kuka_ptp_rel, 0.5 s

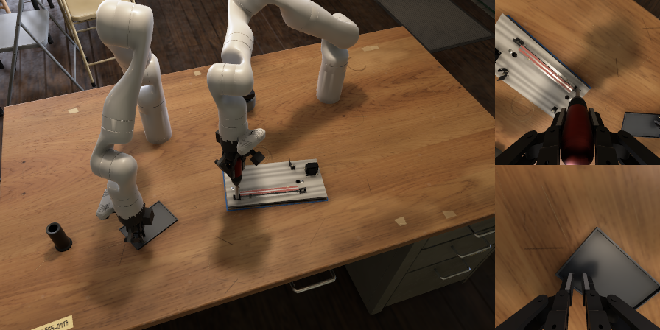R joints -4 40 20 112 -24 33 -74, 464 -456 34, 1 0 -100, -92 40 -1, 13. L joints 78 56 62 63 -46 84 -56, 424 -152 175, 2 1 -100, 50 -87 0, 32. Camera 1155 -357 1109, -60 20 -77, 31 95 0

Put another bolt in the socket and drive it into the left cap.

R: PTP_REL {A1 0.35, A2 -0.63, A3 0.41, A4 -0.04, A5 0.33, A6 0.69, A7 -0.32}
R: GRIP(10.9)
L: PTP_REL {A1 0.19, A2 -0.05, A3 -0.14, A4 0.33, A5 0.05, A6 -0.04, A7 -0.04}
L: GRIP(0.0)
